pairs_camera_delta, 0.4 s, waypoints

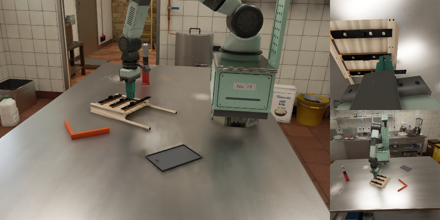R -150 -64 1309, -3 93 36, 40 -32 86, 5. Camera 469, 3 -93 -36

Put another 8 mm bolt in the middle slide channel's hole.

position x=+0 y=+3 z=-2 rotation rx=-0.8 ry=+17.5 rz=+6.5 grip=+1
